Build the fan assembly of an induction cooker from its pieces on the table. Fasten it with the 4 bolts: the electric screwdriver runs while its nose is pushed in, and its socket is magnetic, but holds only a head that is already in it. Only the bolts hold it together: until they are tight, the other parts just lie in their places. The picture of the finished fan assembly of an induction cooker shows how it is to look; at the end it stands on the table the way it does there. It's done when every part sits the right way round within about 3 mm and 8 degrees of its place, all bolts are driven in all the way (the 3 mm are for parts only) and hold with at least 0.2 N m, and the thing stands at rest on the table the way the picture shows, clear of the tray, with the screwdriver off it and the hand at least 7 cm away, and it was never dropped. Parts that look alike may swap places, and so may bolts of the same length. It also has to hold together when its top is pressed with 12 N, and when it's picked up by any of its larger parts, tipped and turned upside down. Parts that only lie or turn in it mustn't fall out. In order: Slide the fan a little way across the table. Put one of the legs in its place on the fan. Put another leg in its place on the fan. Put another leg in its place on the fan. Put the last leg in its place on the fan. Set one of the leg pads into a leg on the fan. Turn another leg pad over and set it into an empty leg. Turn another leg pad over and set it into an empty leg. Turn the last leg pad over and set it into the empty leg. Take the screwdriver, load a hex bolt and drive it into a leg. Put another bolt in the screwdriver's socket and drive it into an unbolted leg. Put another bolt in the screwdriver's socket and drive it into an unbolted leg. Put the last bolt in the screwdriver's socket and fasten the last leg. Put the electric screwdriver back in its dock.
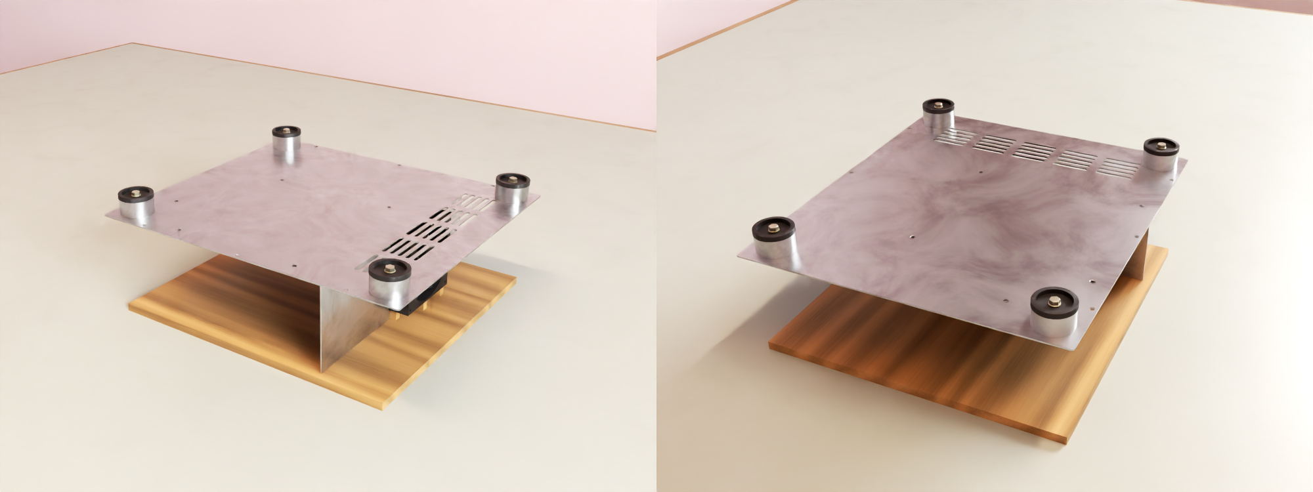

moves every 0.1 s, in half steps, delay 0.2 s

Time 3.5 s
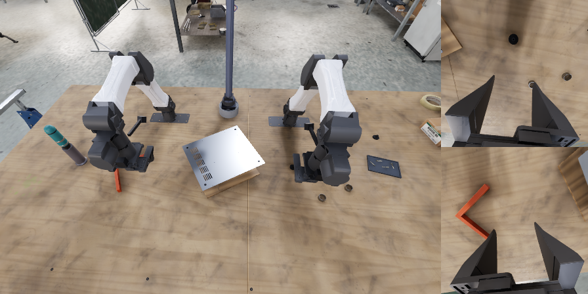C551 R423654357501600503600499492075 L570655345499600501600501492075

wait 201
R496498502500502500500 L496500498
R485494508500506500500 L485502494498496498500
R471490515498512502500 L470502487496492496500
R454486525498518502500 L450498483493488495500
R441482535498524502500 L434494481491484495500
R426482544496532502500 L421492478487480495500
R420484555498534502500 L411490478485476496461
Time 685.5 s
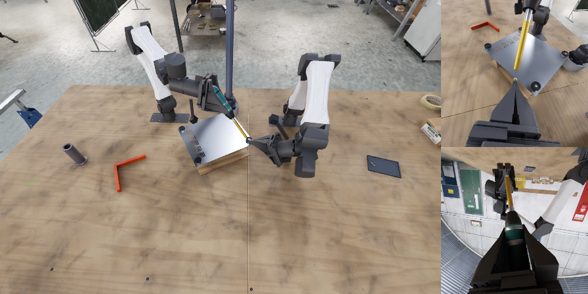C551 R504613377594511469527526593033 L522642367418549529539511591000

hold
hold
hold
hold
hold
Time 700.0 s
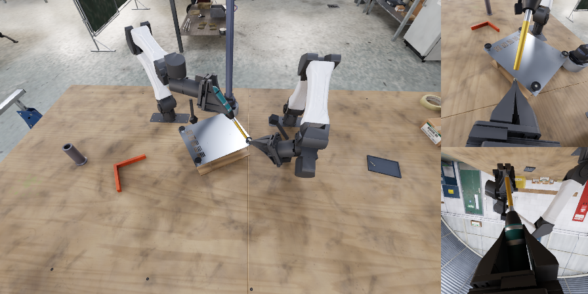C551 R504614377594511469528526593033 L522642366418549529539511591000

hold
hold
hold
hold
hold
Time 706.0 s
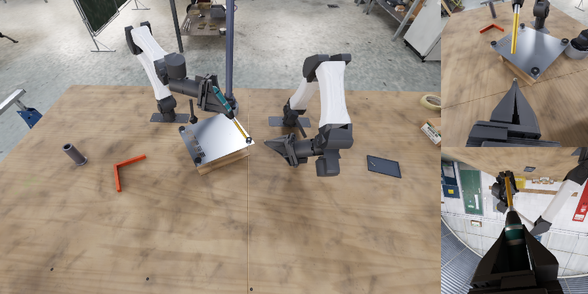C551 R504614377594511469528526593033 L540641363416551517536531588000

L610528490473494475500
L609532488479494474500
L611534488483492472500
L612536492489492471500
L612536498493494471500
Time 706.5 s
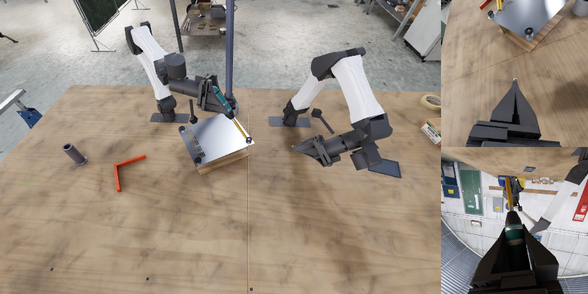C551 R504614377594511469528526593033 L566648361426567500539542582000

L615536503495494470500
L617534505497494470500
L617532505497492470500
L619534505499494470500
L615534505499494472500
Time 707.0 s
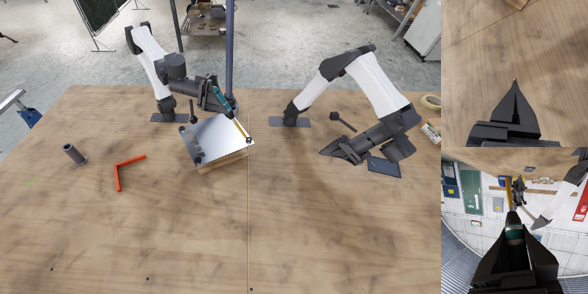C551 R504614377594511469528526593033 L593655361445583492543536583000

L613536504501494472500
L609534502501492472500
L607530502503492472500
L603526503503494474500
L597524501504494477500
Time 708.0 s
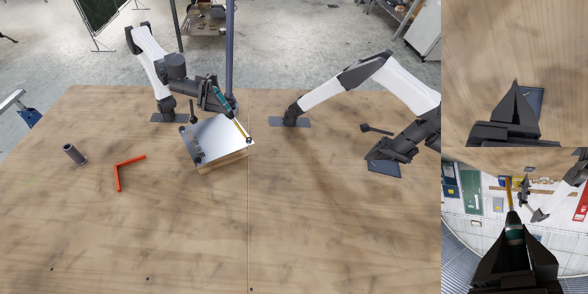C551 R504614377594511469528526593033 L640668363484598491544515589000

L567520505506496485500
L559520506507496487500
L551520506507496489500
L545524505505496489500
L539524506505496491500
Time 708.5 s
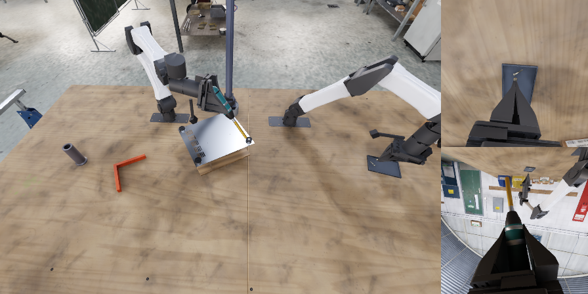C551 R504614377594511469528526593033 L655672363497600495542506591000

L531528507
L523532506504498496500
L513530505
L507526505
L503524506
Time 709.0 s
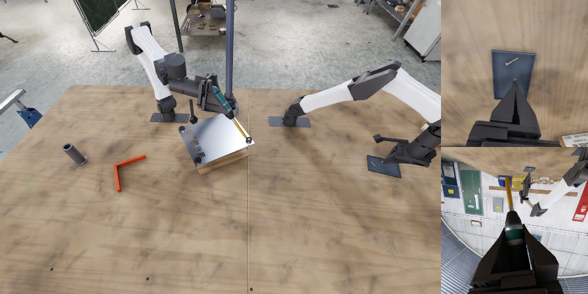C551 R504614377594511469528526593033 L662677364503600498540501592000

L501520506
hold
L499514506504498502500
hold
hold
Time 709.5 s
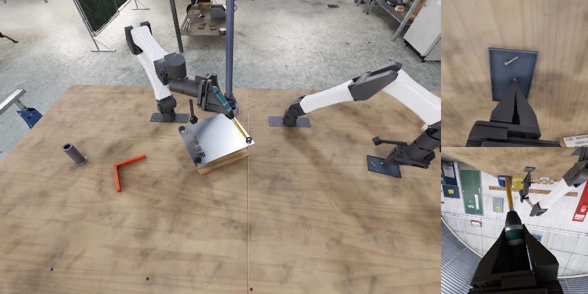C551 R504614377594511469528526593033 L662679364504600497540501592000

hold
hold
hold
hold
hold
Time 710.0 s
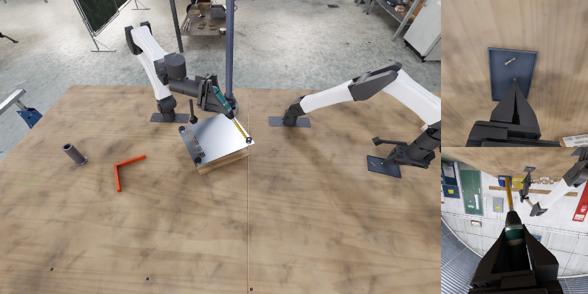C551 R504614377594511469528526593033 L662679364504600498540501592000

hold
hold
hold
hold
hold
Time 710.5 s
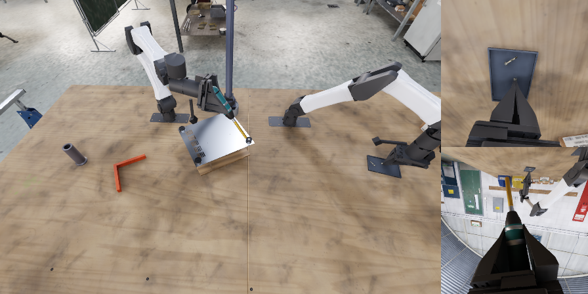C551 R504614377594511469528526593033 L662679364504600498540501592000

hold
hold
hold
hold
L501512506502500502514
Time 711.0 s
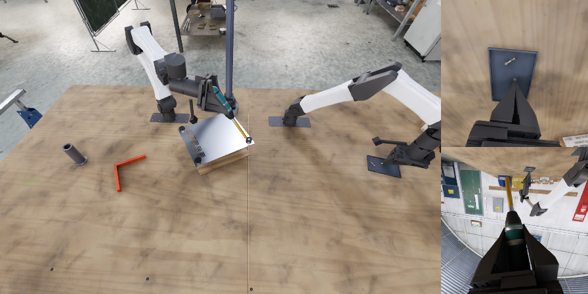C551 R504614377594511469528526593033 L662679364504600498540501592000

L500508502502500502510
L500502500
L502488502500500500500
L504476500
L502468498
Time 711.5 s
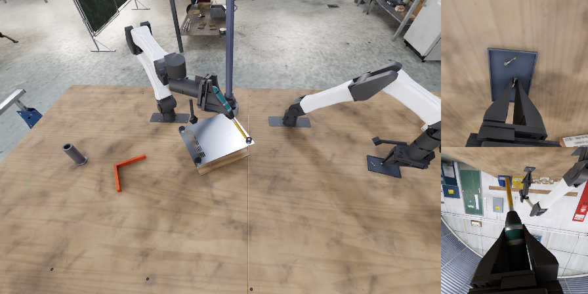C551 R504614377594511469528526593033 L662678364503600498540501592010

L506460497500500500500
L508458497
L508462495
L504478498500500502500
L504496502
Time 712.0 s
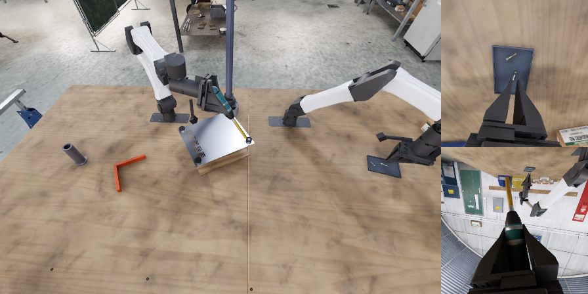C551 R504614377594511469528526593033 L662670363504600498540501592010

L502510500
L502516500
L502514502498500500500
L502512502
L500510504
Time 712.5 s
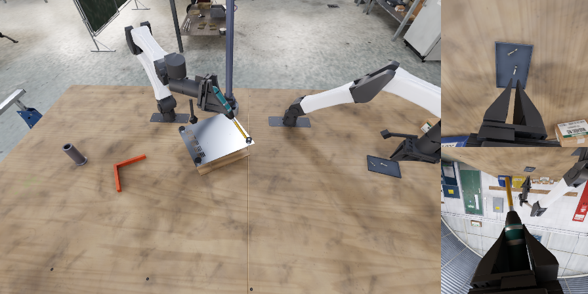C551 R504614377594511469528526593033 L663669363503600498540501592010

L502502502
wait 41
L502502500
R504448498 L500510498500506500500
L498520498500510500500
L498534500500510502500
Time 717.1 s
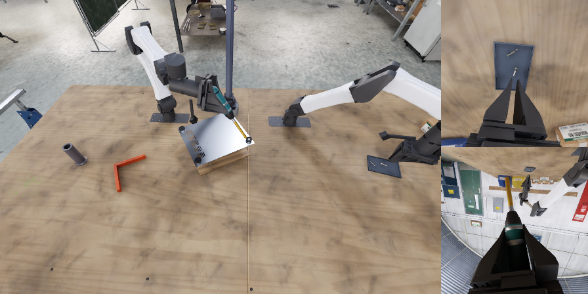C551 R504614377594511469527525593033 L663671363503600498540501592010

L496544500500510502500
L498540498
L496536498502506502500
L498526498
L496522498
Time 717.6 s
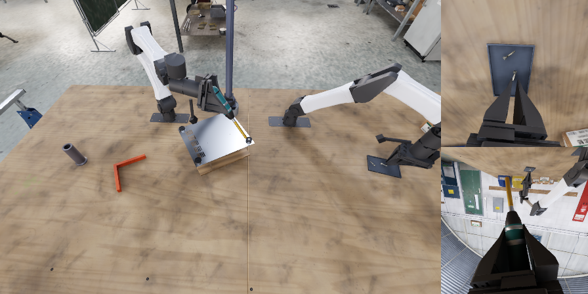C551 R504614377594511469528525593033 L664677363503600497545501589010

hold
L494518503502502502497
hold
hold
L494514503502502504497
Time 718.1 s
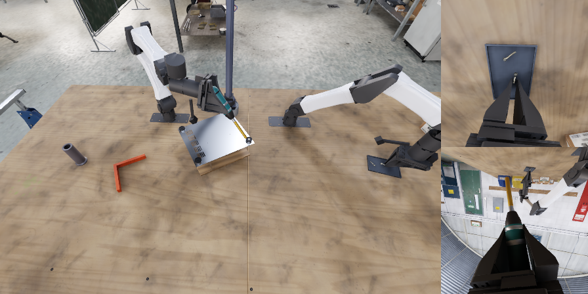C551 R504614377594511469528525593033 L664679363504600497546501589004

hold
hold
L496514502
hold
L494514501502502502504
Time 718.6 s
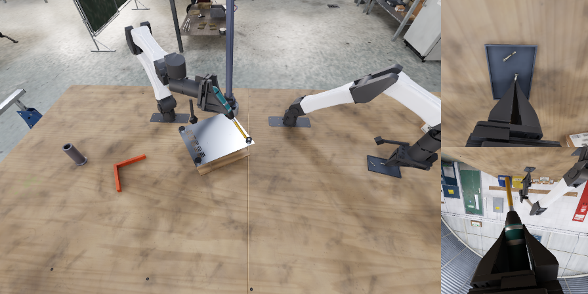C551 R504614377594511469528525593033 L664679363504600497546501589002

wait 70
L496502502500500502500
L498482500498500500500
L492464497
L485444492496502502500
L465436490492502505500
L432436485489502511500
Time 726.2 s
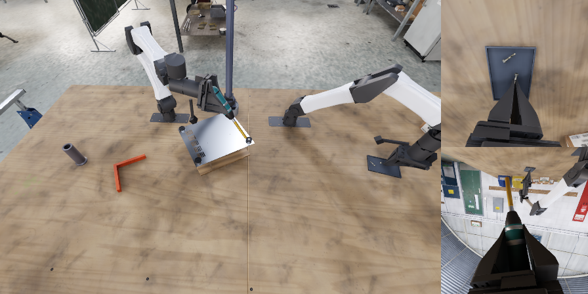C551 R504614377594511469528525593033 L662676364501600498546501589002

L406446484488504515500
L394460484488504521500
L390472488491504525500
L386476492493504527500
L383478497497502526500
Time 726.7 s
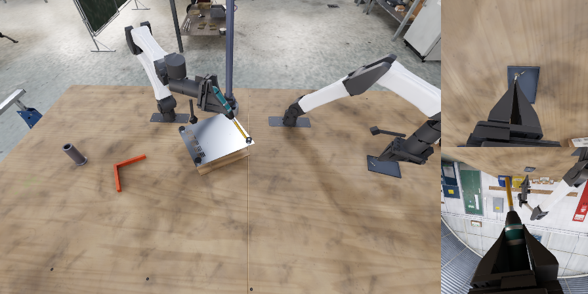C551 R504614377594511469528525593033 L644666361489599491548514587002

L381478497497502526500
L381476497497502526500
L383472495499502526500
L385472495501502526500
L383474497503502528500
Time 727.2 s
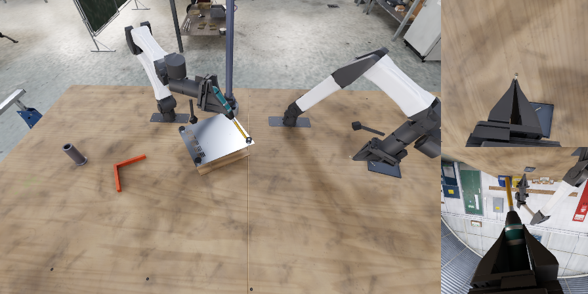C551 R504614377594511469528525593033 L617663360467594489546526585002

L379478501507502527500
L377480501509502527500
L379482501509502527500
L381482501511502527500
L385478501511502525500
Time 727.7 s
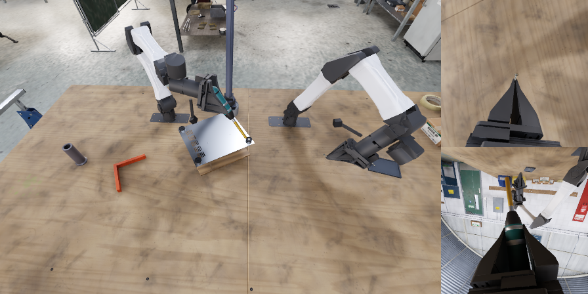C551 R504614377594511469528525593033 L589658359447584495541531586002

L386474502511502523500
L384474507515504525500
L386476508519504524500
L386478508523504524500
L388478510524504521500
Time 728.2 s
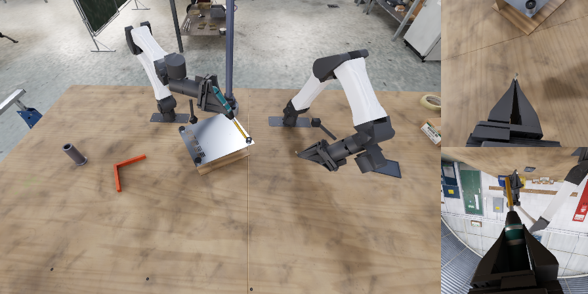C551 R504614377594511469528525593033 L561654359430572506537529588002

L395480512524504519500
L401484513524504517500
L413486514522504516500
L423486512520504514500
L437482511515504510500
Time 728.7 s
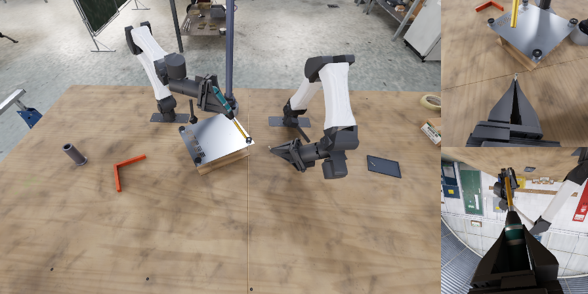C551 R504614377594511469528525593033 L536648362421558520537519591002

L449478510513504507500
L463480508509502505500
L473486509507500505500
L483488508
L489490509
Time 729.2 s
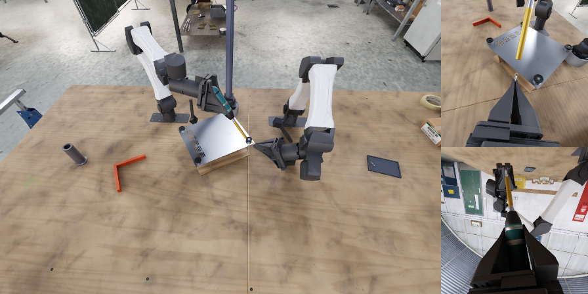C551 R504614377594511469528525593033 L524644365418550528539512592002

hold
hold
L496492502
hold
hold
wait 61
